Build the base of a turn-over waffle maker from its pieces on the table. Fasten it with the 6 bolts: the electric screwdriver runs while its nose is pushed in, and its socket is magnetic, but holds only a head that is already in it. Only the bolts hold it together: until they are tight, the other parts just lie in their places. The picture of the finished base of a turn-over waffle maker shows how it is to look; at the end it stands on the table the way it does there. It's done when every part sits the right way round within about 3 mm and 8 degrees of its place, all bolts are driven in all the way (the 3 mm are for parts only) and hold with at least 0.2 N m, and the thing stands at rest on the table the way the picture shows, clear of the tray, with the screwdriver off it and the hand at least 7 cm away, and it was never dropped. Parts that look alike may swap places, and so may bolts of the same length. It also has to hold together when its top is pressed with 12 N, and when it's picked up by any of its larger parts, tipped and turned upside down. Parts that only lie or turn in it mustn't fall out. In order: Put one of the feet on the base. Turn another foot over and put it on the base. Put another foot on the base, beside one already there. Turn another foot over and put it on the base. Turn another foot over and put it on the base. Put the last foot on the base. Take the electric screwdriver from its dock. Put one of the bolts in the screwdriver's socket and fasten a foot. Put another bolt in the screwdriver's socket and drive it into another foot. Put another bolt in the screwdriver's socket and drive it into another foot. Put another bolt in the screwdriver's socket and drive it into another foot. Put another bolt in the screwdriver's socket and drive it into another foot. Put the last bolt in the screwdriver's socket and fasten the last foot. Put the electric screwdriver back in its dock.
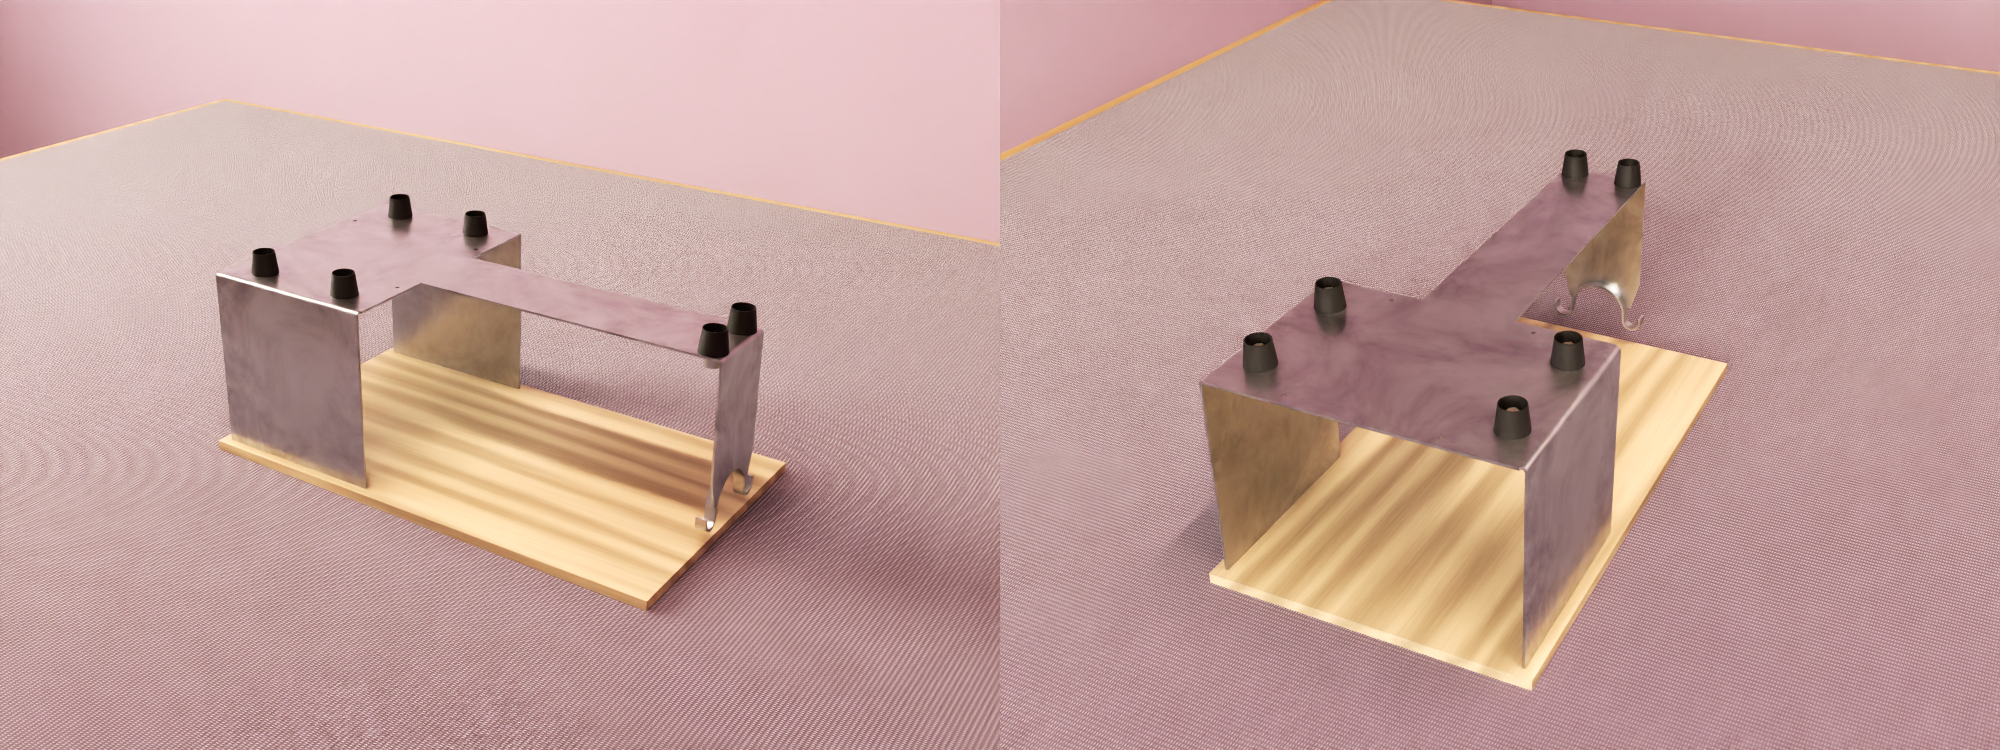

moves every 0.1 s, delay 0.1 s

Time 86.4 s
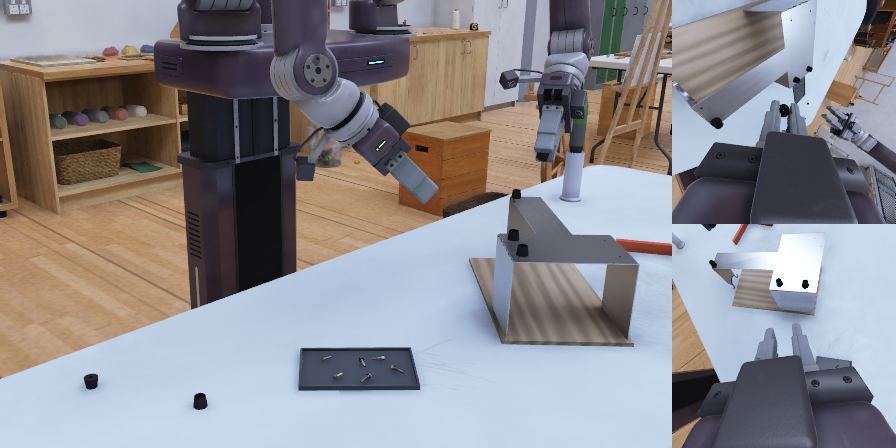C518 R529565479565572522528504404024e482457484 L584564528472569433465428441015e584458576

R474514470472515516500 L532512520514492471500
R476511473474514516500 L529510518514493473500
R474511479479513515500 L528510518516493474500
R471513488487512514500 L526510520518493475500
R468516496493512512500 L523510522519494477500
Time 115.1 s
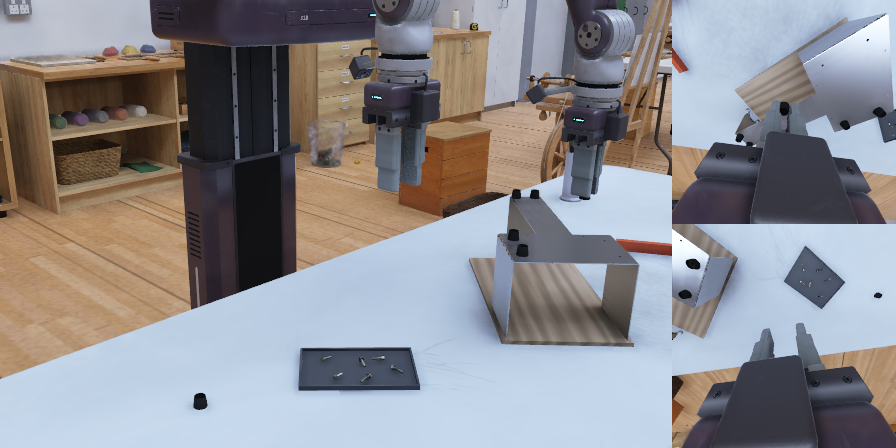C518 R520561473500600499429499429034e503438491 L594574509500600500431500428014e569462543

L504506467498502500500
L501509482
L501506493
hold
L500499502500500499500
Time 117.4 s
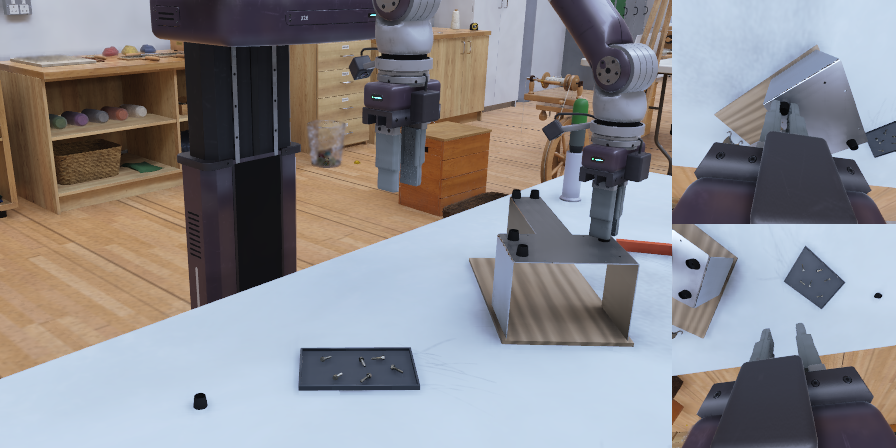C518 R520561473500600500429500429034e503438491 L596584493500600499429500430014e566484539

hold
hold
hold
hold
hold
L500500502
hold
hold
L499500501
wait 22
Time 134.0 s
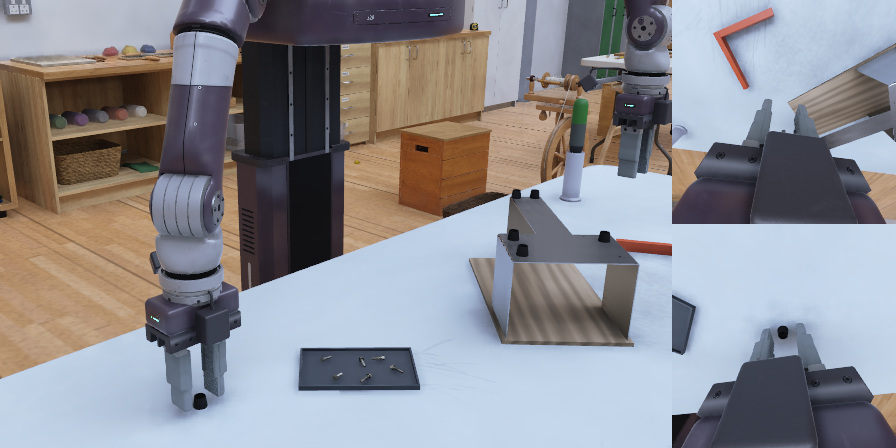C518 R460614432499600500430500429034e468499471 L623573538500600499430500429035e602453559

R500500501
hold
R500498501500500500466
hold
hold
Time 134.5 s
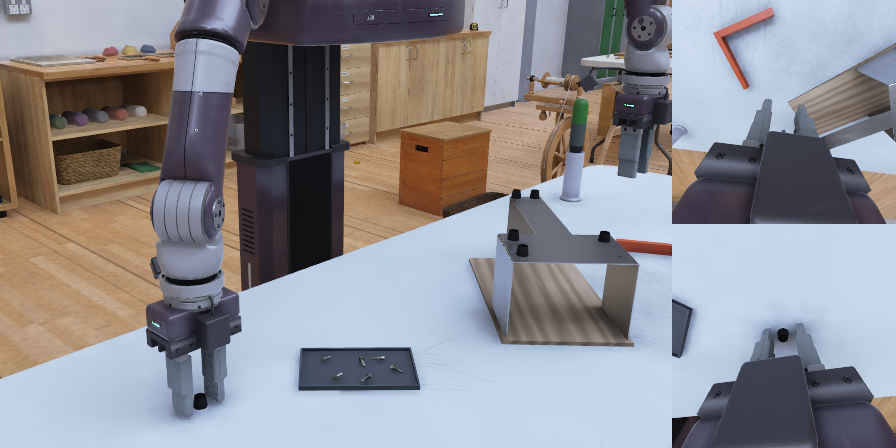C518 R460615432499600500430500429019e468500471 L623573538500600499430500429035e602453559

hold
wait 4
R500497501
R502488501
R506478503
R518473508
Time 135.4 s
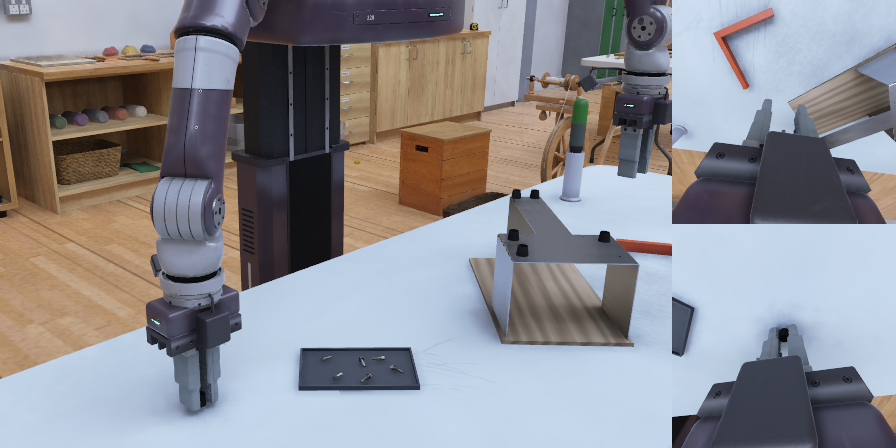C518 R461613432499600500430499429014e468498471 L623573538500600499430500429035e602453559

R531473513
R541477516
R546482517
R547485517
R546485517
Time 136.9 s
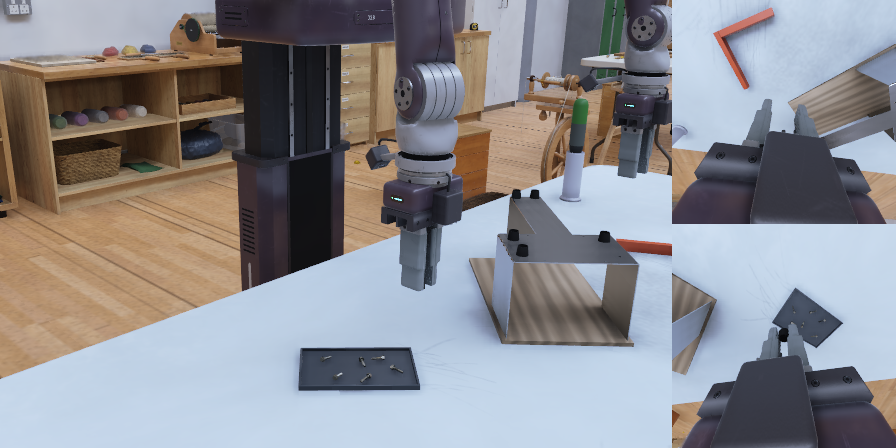C518 R528586454499600499430499429014e516463478 L623573538500600499430500429035e601453559

R548485517
R548486517
R548487518
R548489518
R548491517
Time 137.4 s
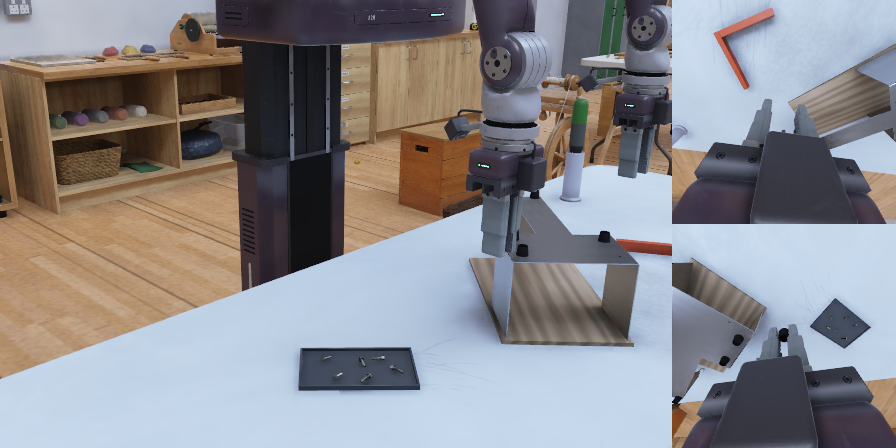C518 R554578463499600499429499429014e532460488 L623573538500600499430500429035e601453559

R547493517
R547495517
R547497518
R547499518
R545500517
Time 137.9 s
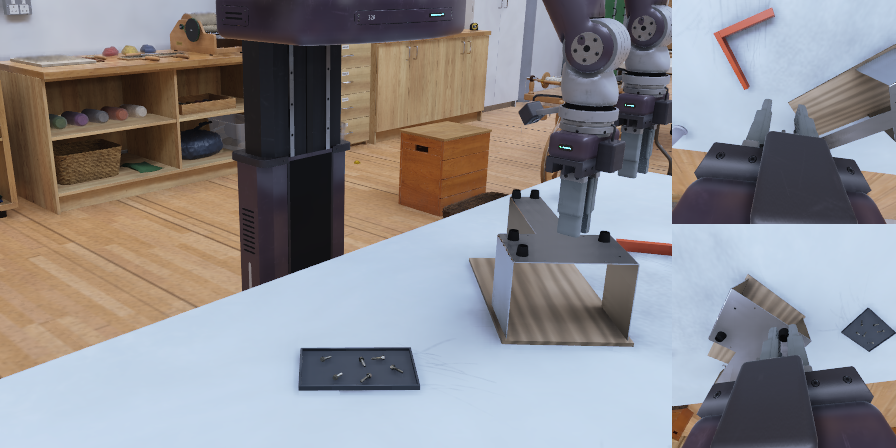C518 R580575471499600500429499429014e544465499 L623573538500600499430500429035e601453559

R535504513
R522509508
R509508503
R502503501
hold
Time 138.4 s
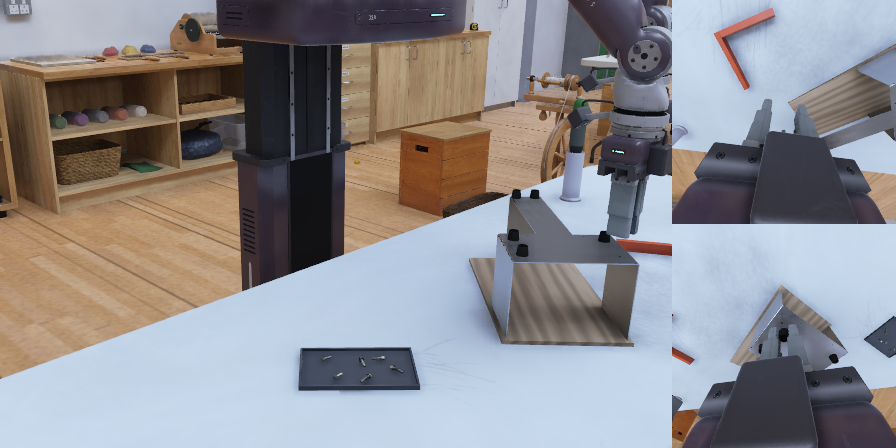C518 R596578476499600500429499429014e550477504 L623574538500600499429500429035e601453559

hold
hold
hold
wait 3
R499501501
R499506501
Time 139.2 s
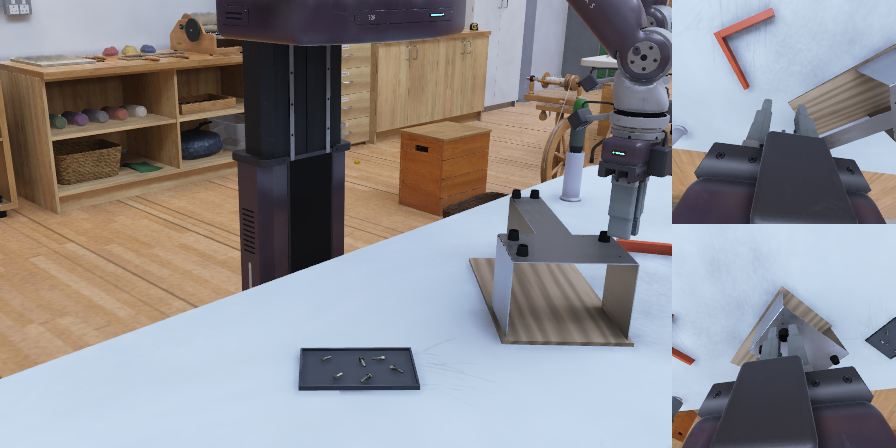C518 R596578476500600500429499429014e550477504 L623574538500600499430500429035e601453559

R500511500
R499512501
R499510501
R499507501
R499505501
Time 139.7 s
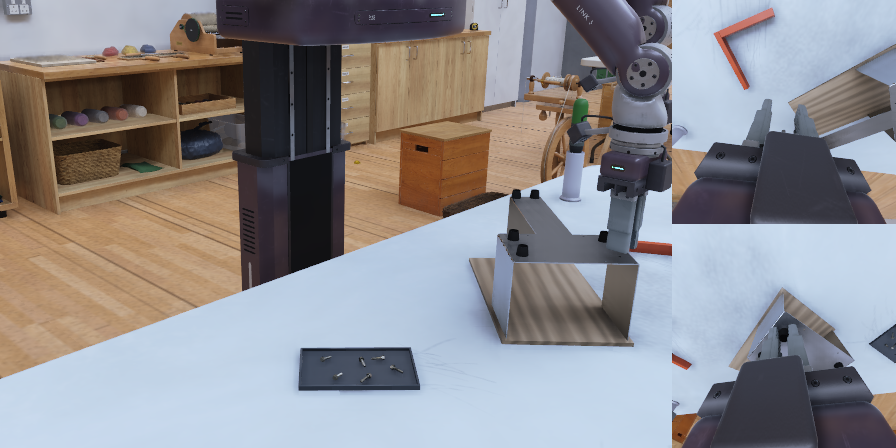C518 R596584477499600500429499429014e550483505 L623574538500600499430500429035e601453559

R499502500
R499501500
hold
hold
hold
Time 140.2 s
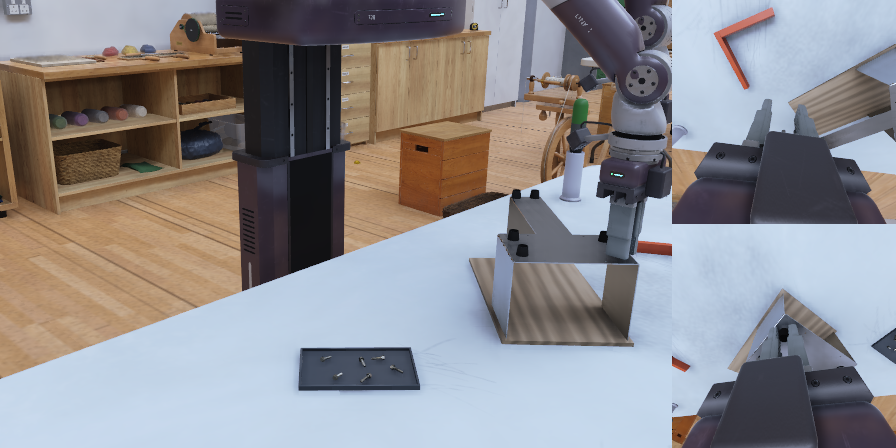C518 R596585477500600500429499429014e550485505 L623573538500600499430500429035e601453559

hold
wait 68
R498500501500500500514 L499499501500500500525
R498500501500500500508 L500497508500499500500
R499499500 L501494519500497500500
L502490533500495500500
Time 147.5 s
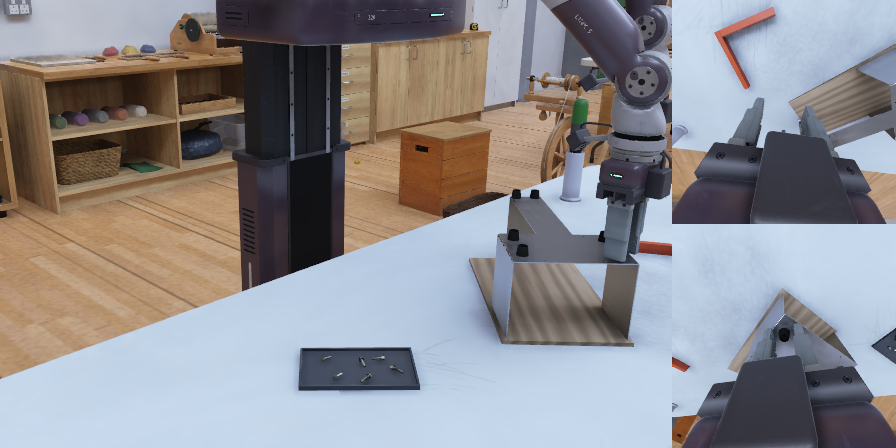C518 R596586476500600500429500429022e550485505 L623573539500600499430500429060e602452560

L504487544500493500500
R498490501 L504485548500493500500
R497480500499500500488 L504485549500493500500
R487475496 L504486550501492500500
R472476491500500500500 L504486550501492500500
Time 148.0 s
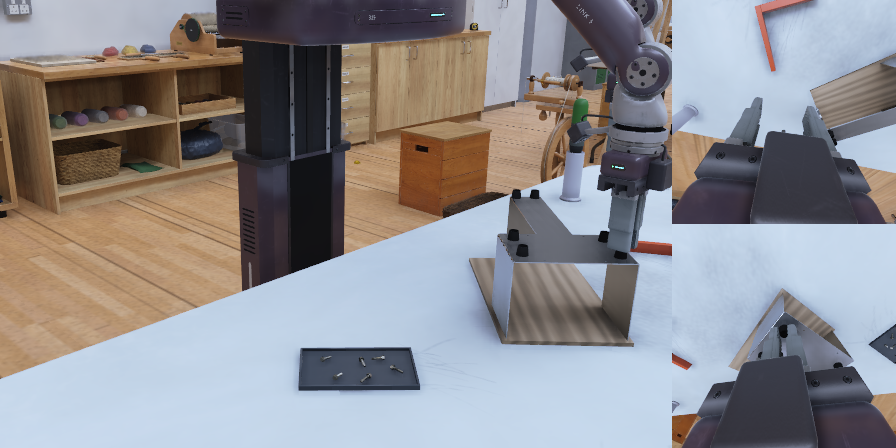C518 R596581476500600499429499429010e550480505 L626567561500600498439499421060e607443574

R460482486 L503486549501493500500
R453490484 L503485549501493500500
R450498483 L504485549501492500500
R451503483 L504485549501492500500
R452508483e482493478 L504486550501492500500
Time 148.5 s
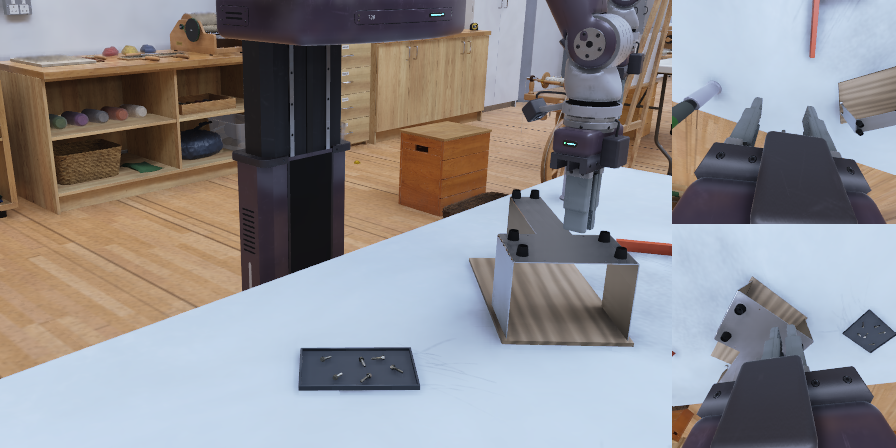C518 R576574469500600499430500429010e542462497 L629559588500600499451499413060e611435594

R453511484 L504487550501492500500e500490536
R453514484 L505490550501492500500
R452516484 L503492550501493500500
R453514483 L504492551501493499500
R453515484 L504495551501492500500
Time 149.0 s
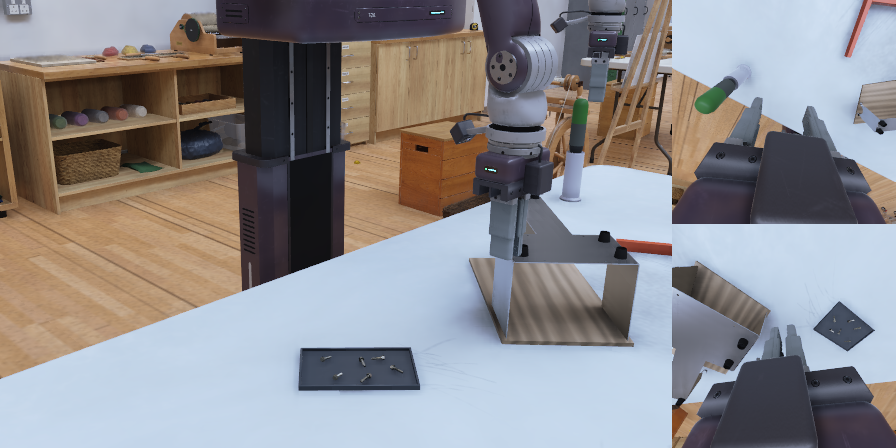C518 R551581461500600500430500429010e530462486 L632554614500600499464499407060e610430614

R454515484 L505497551501492500500
R454515484 L505499551501492500500
R453516484 L504500545501494500500
R454515483 L502501534501495500500
R461512485 L501500520
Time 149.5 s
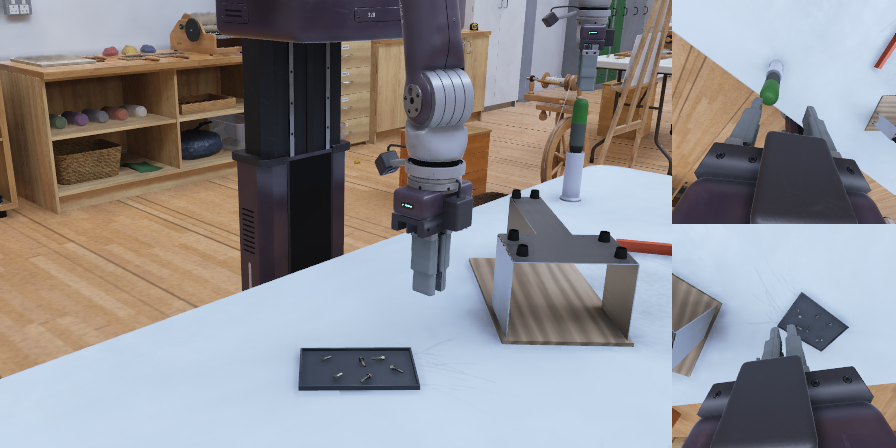C518 R526589453500600500430500429010e515467476 L635553641501600499477499403060e609431633

R470509490 L500500508
R482505494
hold
hold
R499499500
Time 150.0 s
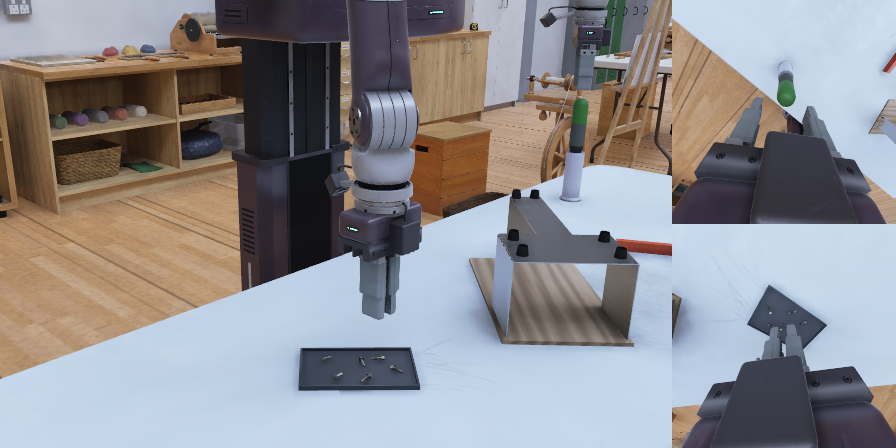C518 R513594448500600500430500429010e505471472 L635553646501600500479500402060e608432636

hold
hold
hold
hold
hold
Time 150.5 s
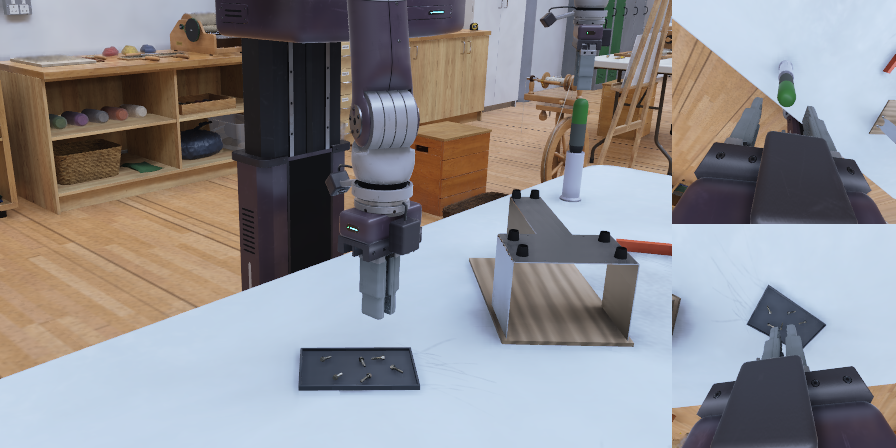C518 R513594448500600499430499429010e505471472 L635553646501600500479500402060e608432635

hold
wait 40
L499499500500500500489
R498504502500507500500 L500505499
R496510505500517500500 L501516498
R493518508500527499500 L501525497
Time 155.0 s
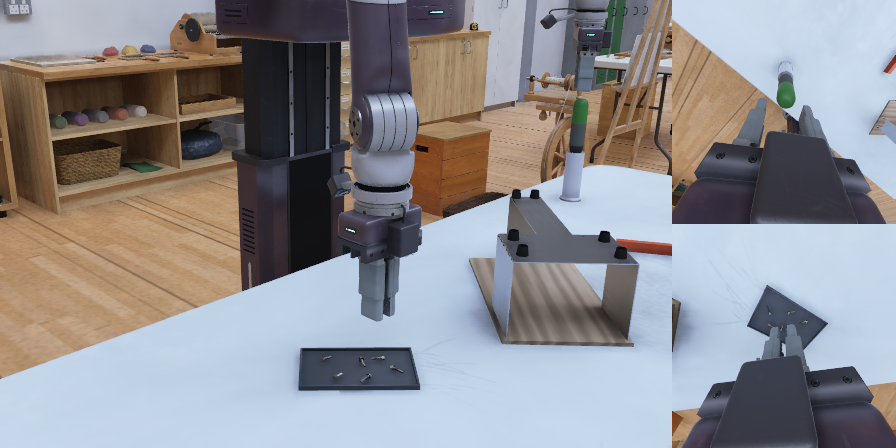C518 R513595448500600500424499435010e505472472 L636555645501600500479500402049e609433635

R492527510500535499500 L500530498
R493529509500530500500 L499532500
R495525505500517500500 L498532500
R498517502 L498529501
R499507501499501500500 L499524501
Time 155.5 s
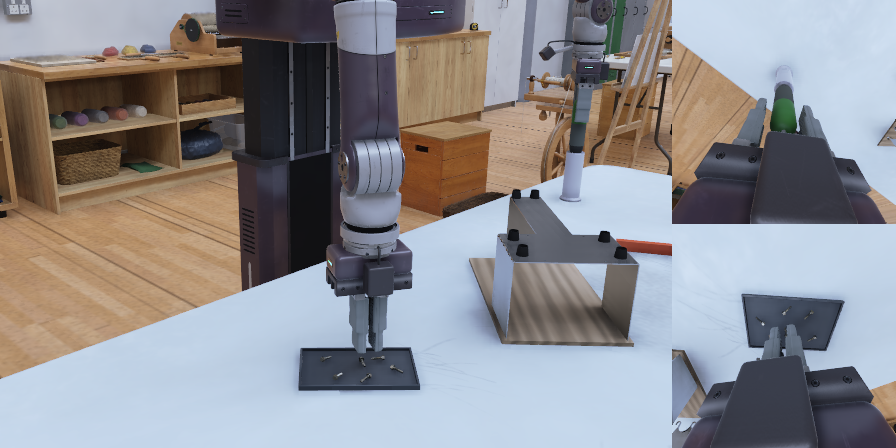C518 R510608452500600500403500474010e504484472 L636572645500600500479500402049e615447637

L499516501
L499506501501500499460
L498500500501500500460
L499498499500500500460
L499499501500500500490
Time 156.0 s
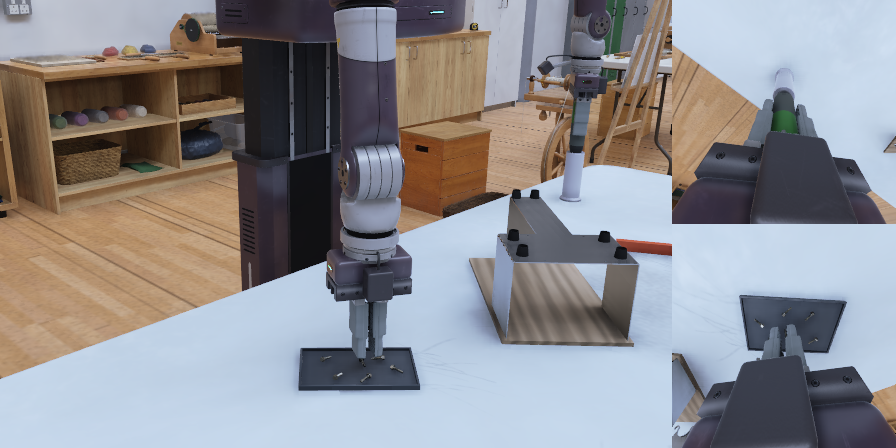C518 R510609452500600499403500475010e504485472 L636578645500600500479500402033e618453638

L499499501500500500490
L499499501500500500490
hold
hold
hold
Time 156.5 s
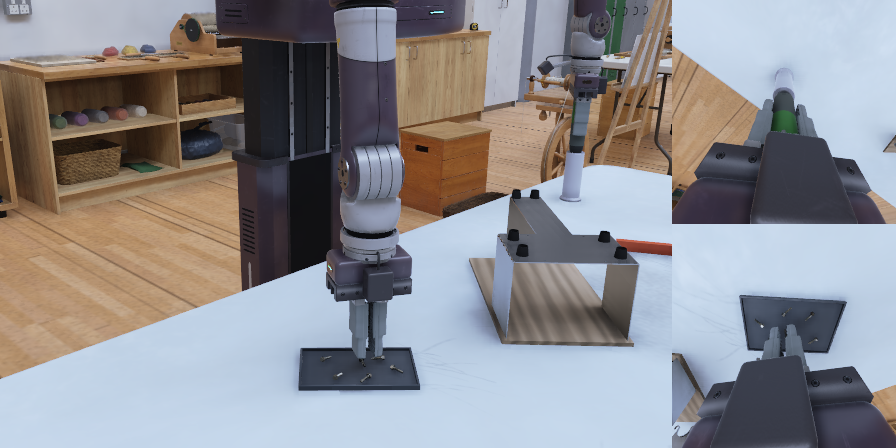C518 R510609452500600499403500474010e504485472 L636578645500600500479500402033e618454638

L499493501
L499485501
L499478500
L499472500
L499465500
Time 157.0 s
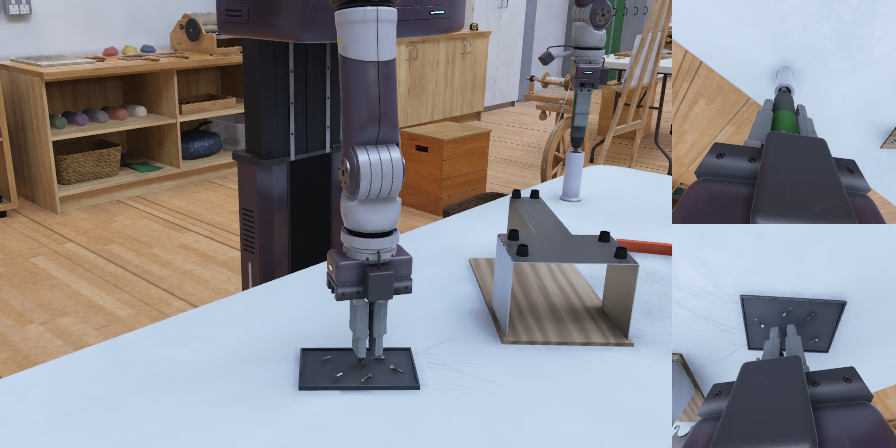C518 R510609452500600499403499474010e504485472 L636572645500600500479500402033e616449637

L499457500
L499453500
L499453500
L499460500
L499469500
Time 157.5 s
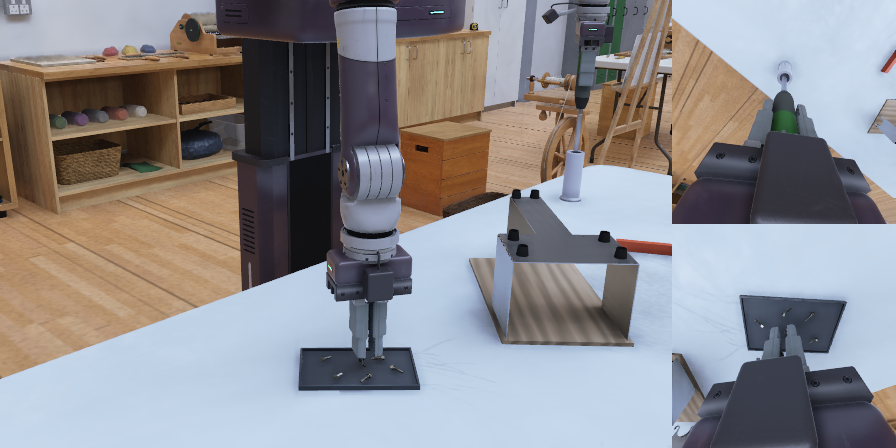C518 R510609452500600499403500474010e504485472 L636549645501600500479500402033e608431634

L499481500
hold
hold
hold
hold
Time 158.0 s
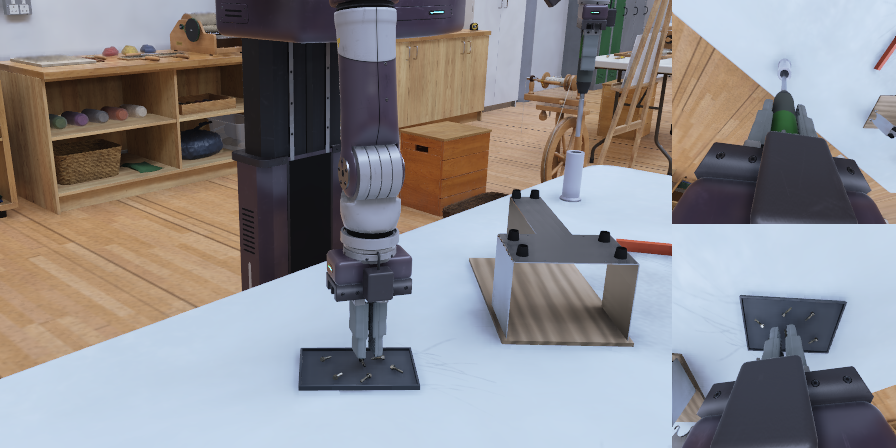C518 R510609452500600499403500474010e504485472 L636543645500600500479500402033e604425633

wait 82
R499500500
R499505501
R498510502500499500500
R498510502
R499508501e500508497
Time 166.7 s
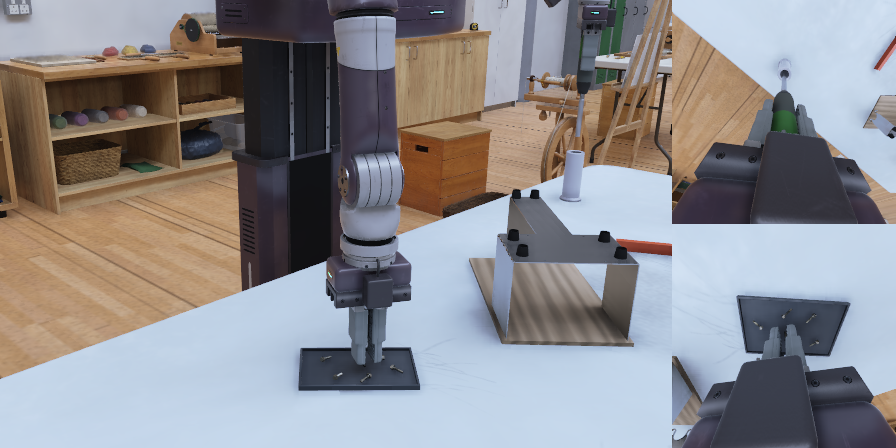C518 R510612453500600499404499474010e504488473 L636543645500600500479500402033e604425633

R499506500 Le500499500
R499504500
R499501499
R499503502
hold
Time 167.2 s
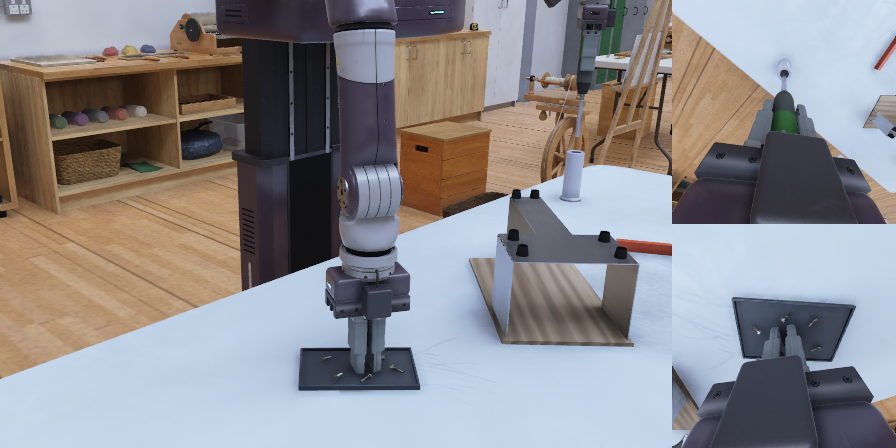C518 R510615453500600499404499474010e504491472 L636543645500600500479500402033e604425633

R499501500
hold
hold
hold
hold
hold
hold
hold
R499499500
hold
hold
R499499500
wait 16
R499499500500500500497
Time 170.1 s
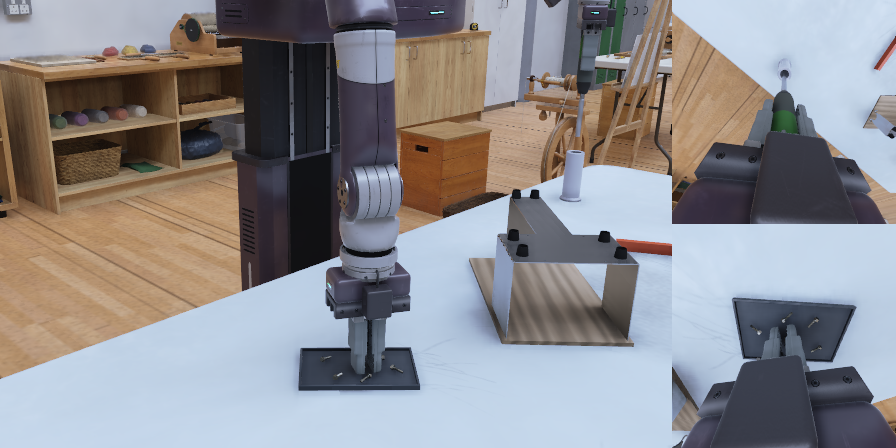C518 R510615453500600499404499474010e504491472 L636543645500600500479500402033e604425633

hold
hold
R499499501500500499497
hold
R499500500
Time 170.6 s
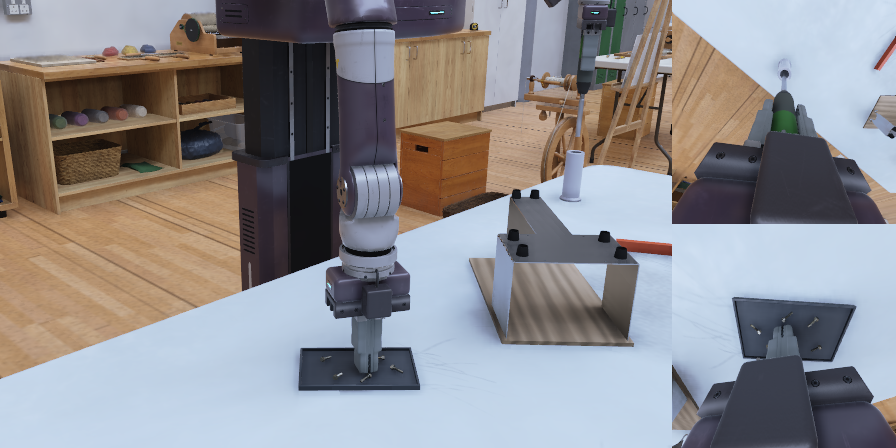C518 R510615453500600499404500474002e504491472 L636543645500600500479500402033e604425633

hold
hold
R499500500500500500508
R499501500
R499502500
R499504500
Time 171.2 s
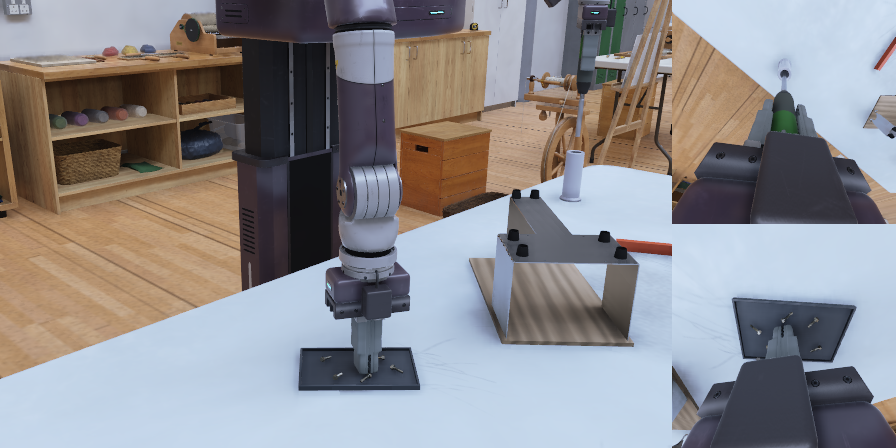C518 R510615453500600499404500474002e504491472 L636543645500600500479500402033e604425633

R499505501
R499506501
R499507501
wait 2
R499504501
R499500501
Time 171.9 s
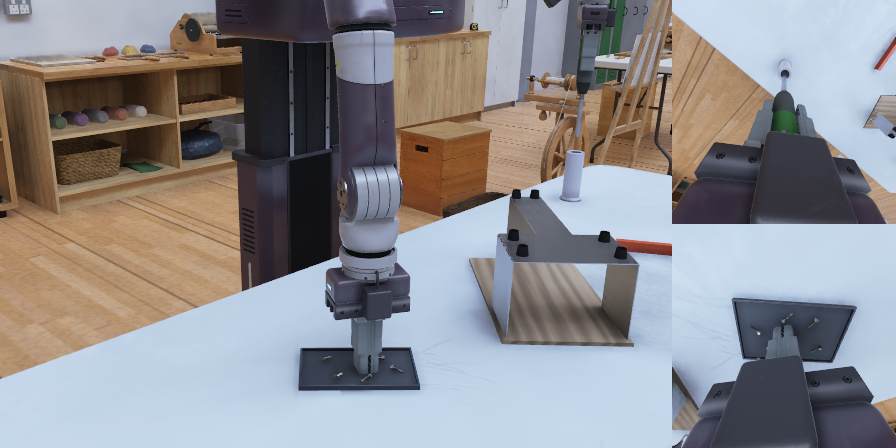C518 R510615453500600499404500473002e504492473 L636543645500600500479500402033e604425633

R499492501
R499484500
R499481500
R499483501
R499490500
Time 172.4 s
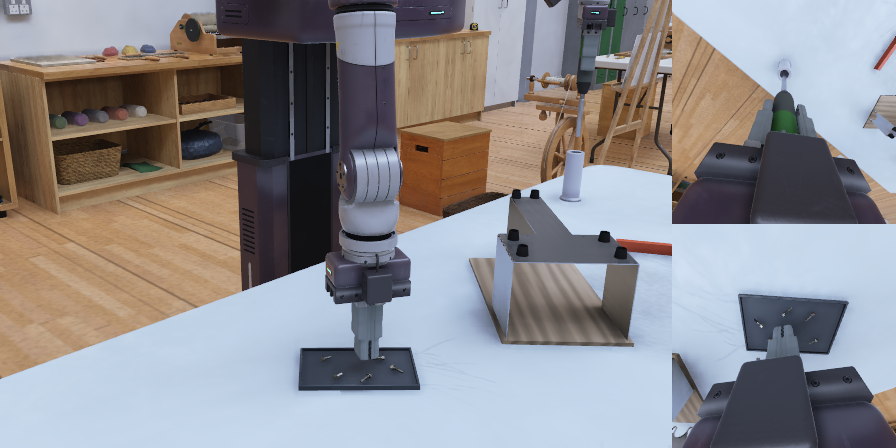C518 R510609453500600499404500474002e504486472 L636543645500600500479500402033e604425633

R499497500
R499500500
hold
hold
hold
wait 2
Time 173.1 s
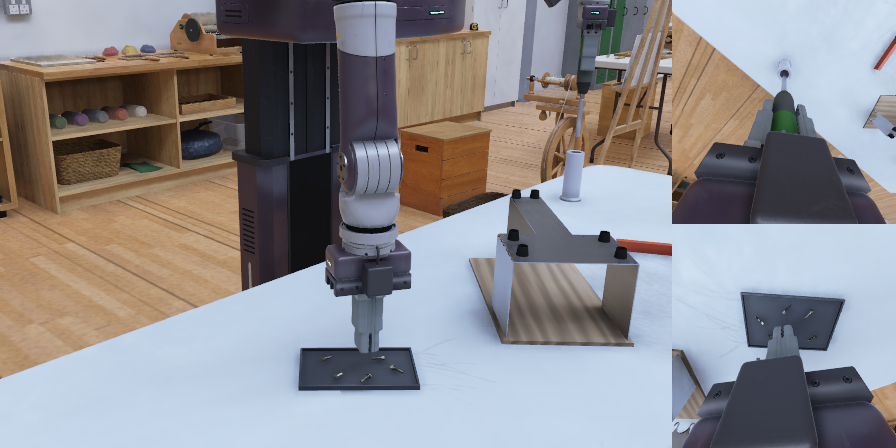C518 R510608453500600499404500474002e504484472 L636543645500600500479500402033e604425633

hold
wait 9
R500497501501500500490 L498498498
R502488504503503501500 L494497488498501501500
R506478508505507502500 L489496475496502502500
R513470515509512504500 L485495462493503503500
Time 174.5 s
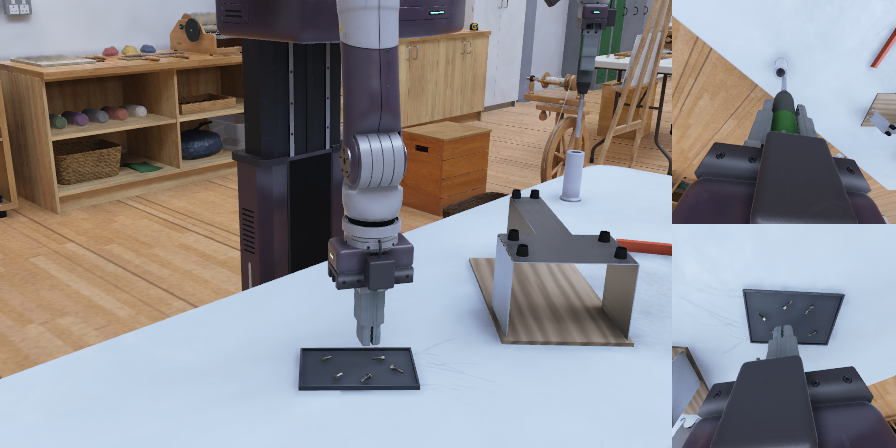C518 R511604454499600502403500477001e505482472 L635542641499600498478498402033e604424632

R520467522513517504500 L482494453491504504500
R527469527512518500500 L480494450490505505500
R532473530509516495500 L480494450490505505500
R534476531507515492500 L480494450490505505500
R536477531506515490500 L480493450490505505500
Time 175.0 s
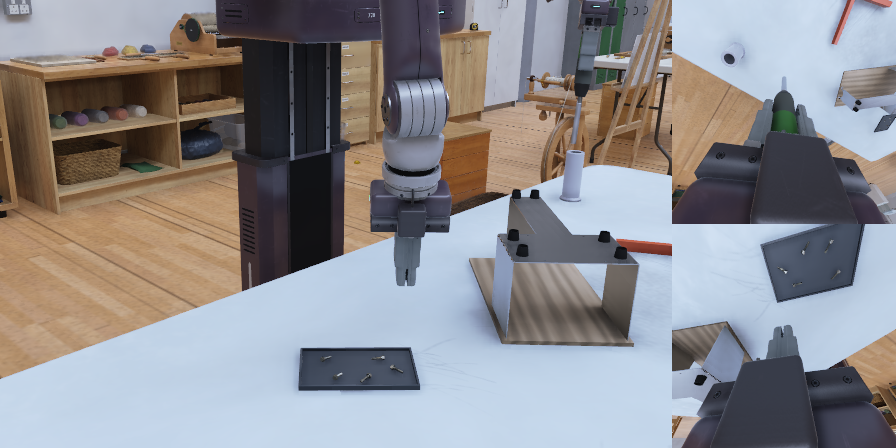C518 R525589467503598519400502505001e513468475 L625541616490598484472482406033e602421622

R537478532506514489500 L481493450490505504500
R537480533507514490500 L480493449489504504500
R537481533508514490500 L480493449489504504500
R538482532508514490500 L480493450489504504500
R539484532509514490500 L479493450489504504500
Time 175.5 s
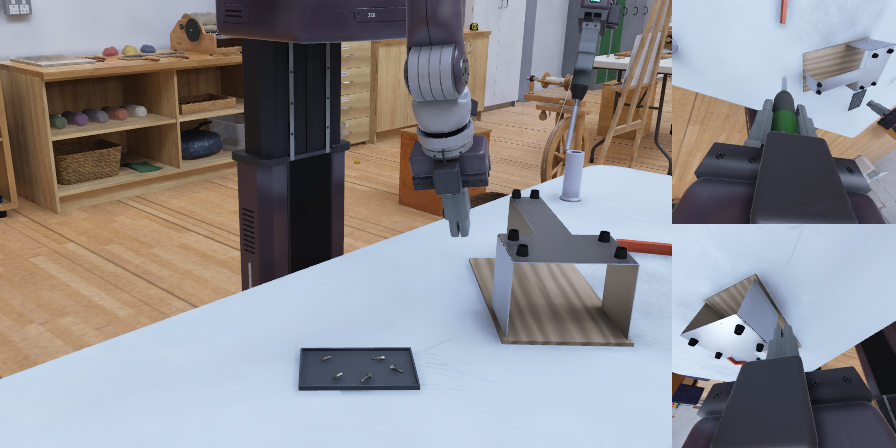C518 R545578484525593526407516532001e520458483 L615538588481593468466463413033e601420610

R540487533509514490500 L480493450489504503500
R540489533510513490500 L481493450489504503500
R539490533510513491500 L481492450489504503500
R539492534510513491500 L481492450489504503500
R537493532510511491500 L480492450489504503500
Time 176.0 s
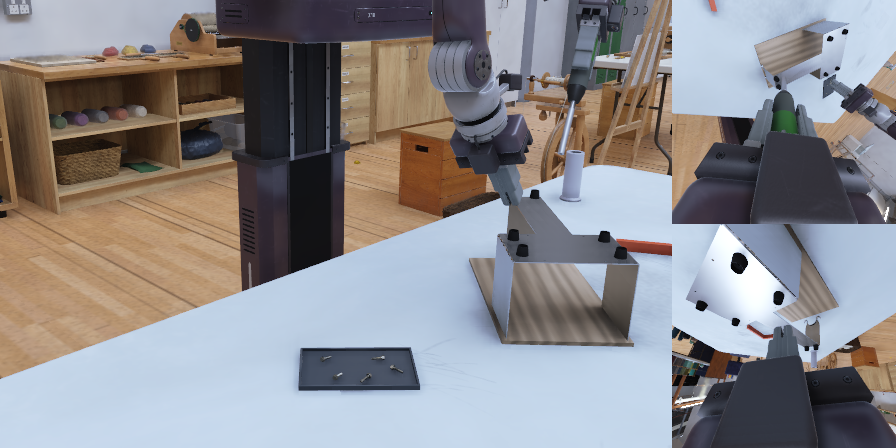C518 R567572501546583532421521557001e528457493 L605535561472584454463447424033e598421597

R529494525509509493500 L481493450488504503500e499508474
R519496517506506495500 L481496454489503503500
R509498509503503497500 L485503466493502502500
R502499504 L489508479
L493505490
